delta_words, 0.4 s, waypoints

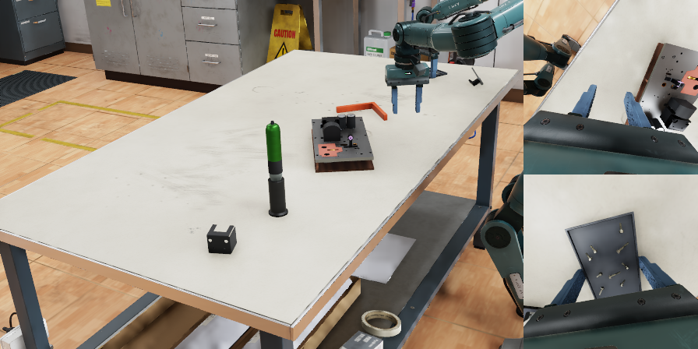R 560 762 2464, 0 100 0, -44 0 90, 96. L 354 644 1757, 1 100 0, -100 1 4, 50. Base. Camera 776, -3 42 91, 100 7 0

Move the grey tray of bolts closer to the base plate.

R left 5 up 21 near 36 tipaway 0 close 10 L right 0 tipaway 0 B500500500
